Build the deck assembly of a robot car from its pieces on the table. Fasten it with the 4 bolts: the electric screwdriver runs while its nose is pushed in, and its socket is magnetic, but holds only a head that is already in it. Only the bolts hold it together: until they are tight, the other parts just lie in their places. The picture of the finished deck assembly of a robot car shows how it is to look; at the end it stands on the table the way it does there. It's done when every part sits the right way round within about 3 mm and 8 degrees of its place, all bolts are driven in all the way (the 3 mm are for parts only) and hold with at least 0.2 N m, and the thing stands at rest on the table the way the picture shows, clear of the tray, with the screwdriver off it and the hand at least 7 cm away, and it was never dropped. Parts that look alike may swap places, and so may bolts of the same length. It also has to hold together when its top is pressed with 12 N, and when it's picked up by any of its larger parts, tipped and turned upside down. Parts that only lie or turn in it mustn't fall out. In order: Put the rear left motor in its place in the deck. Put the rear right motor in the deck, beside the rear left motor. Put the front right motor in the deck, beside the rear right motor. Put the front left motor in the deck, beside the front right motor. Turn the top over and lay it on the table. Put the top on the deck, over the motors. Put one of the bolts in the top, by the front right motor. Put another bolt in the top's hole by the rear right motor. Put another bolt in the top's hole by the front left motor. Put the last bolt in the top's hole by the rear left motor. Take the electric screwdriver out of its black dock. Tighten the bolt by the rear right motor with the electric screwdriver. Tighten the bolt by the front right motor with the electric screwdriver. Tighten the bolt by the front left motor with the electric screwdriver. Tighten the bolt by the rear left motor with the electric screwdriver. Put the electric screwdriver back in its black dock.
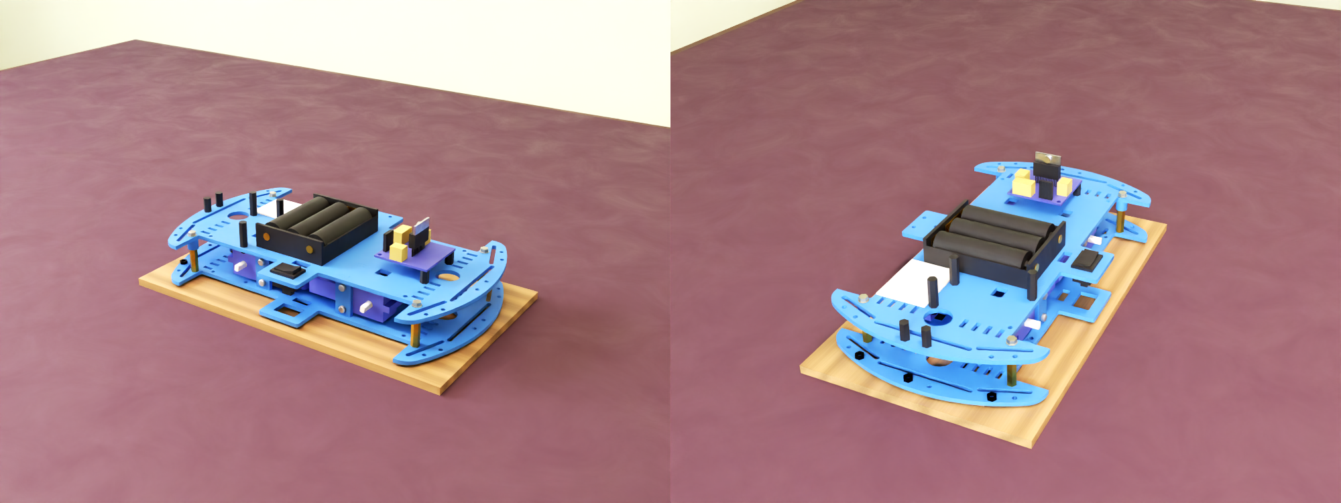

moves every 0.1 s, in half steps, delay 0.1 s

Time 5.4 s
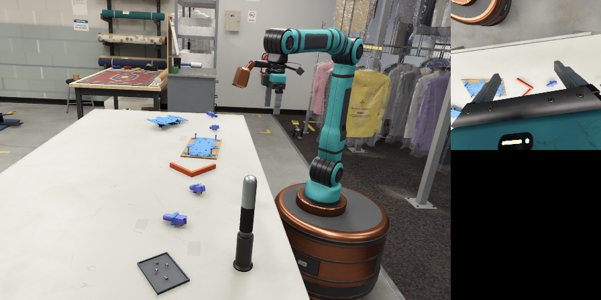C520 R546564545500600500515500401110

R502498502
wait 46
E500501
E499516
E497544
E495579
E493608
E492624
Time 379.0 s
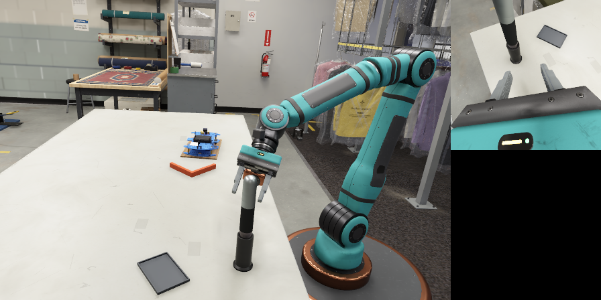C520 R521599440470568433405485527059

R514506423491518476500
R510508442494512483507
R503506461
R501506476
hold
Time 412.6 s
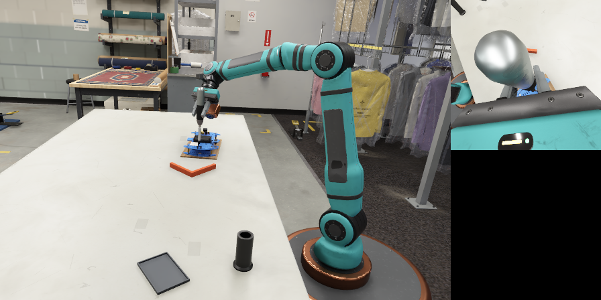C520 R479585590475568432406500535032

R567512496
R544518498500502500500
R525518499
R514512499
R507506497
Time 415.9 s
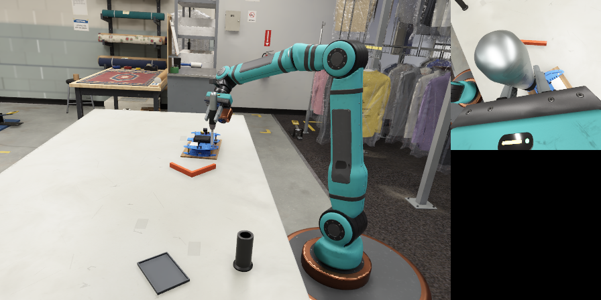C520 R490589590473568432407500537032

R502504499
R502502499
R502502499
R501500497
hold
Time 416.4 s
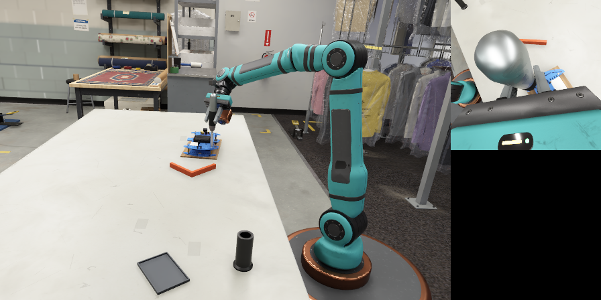C520 R490591590473568432407500537032

hold
R503500497
R506500498
hold
R505500502
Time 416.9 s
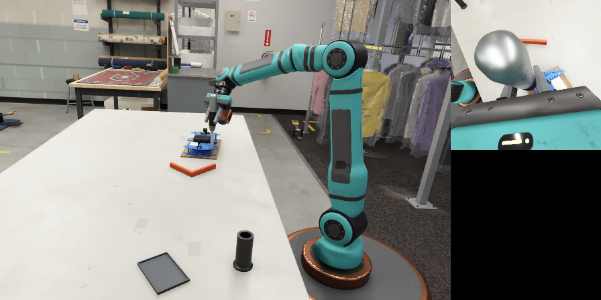C520 R490591590473568432407500537032

hold
R501498502
R498496501
R497496497
R499498496
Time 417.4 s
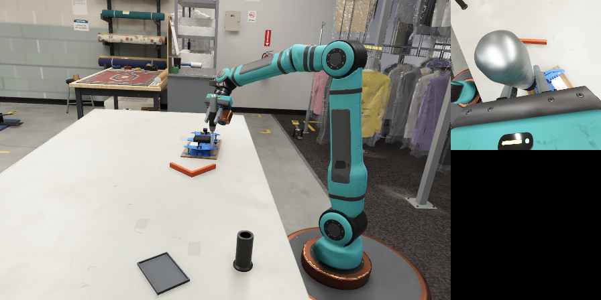C520 R490591590473568432407500537032

R501498497
R504500499
R504502499
hold
R501504497
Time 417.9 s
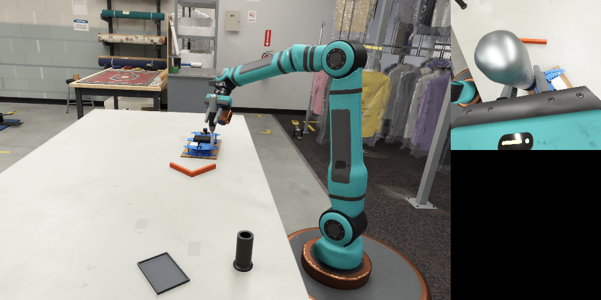C520 R490591590473568432407500537032

R501504497
hold
R502504499
R502504499
R502506499
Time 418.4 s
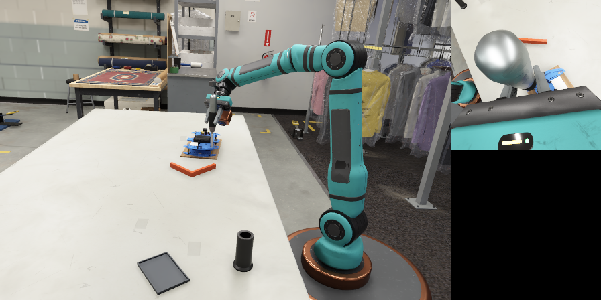C520 R490592590473568432407501537032

hold
hold
R504504499
hold
R504506499
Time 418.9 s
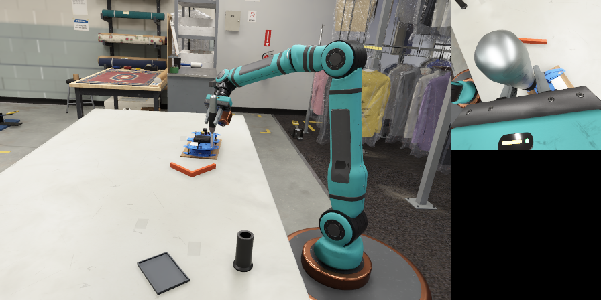C520 R490592590473568432407501537032

hold
hold
hold
R502504499
R502506499
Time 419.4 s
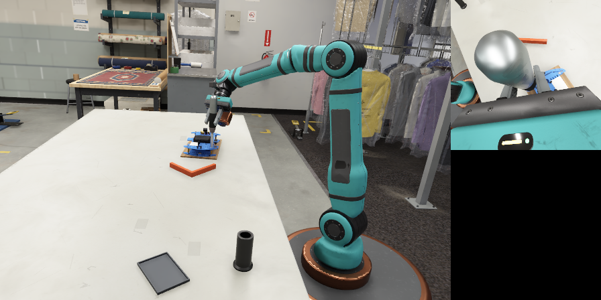C520 R490593590473568432407500537032

hold
hold
R501506497
hold
hold
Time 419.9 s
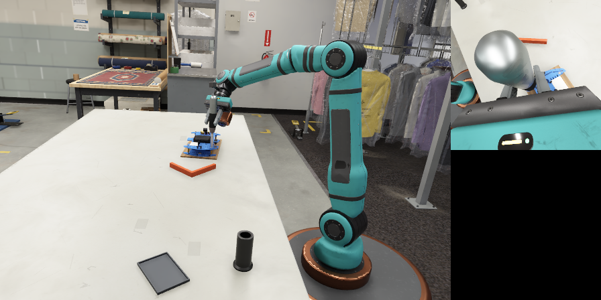C520 R490593590473568431407500537032

hold
hold
hold
hold
hold
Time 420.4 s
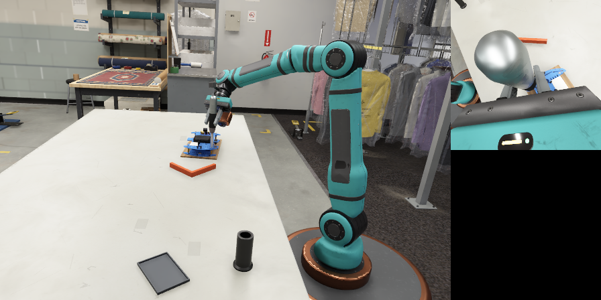C520 R490593590473568432407500537032

hold
hold
hold
hold
hold
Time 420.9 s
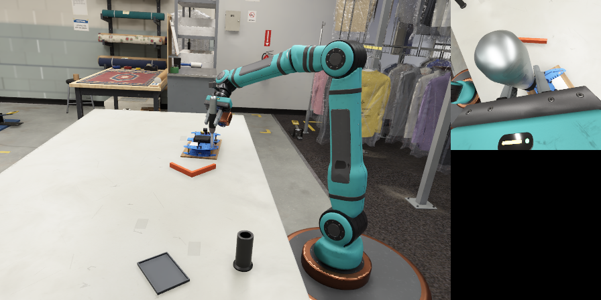C520 R490593590473568432407500537032

hold
hold
hold
hold
hold
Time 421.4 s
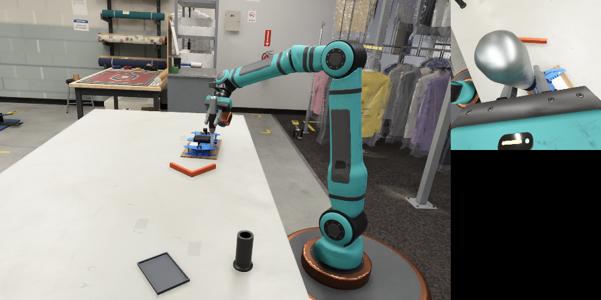C520 R490593590473568432407500537032

hold
hold
hold
hold
hold
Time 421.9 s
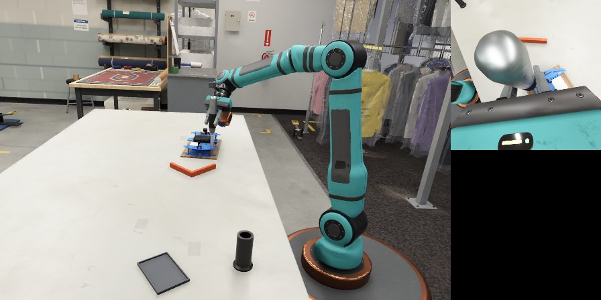C520 R490593590473568432407500537032

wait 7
R502500499502498499500
R504496499500494500500
R504494499500492500500
R504492499
R504492499502496499500
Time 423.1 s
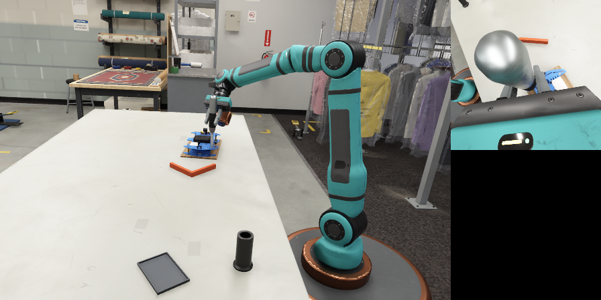C520 R490593590475568431406501534032

R504492499
R504492499
R504490499
R502486499
R502484499
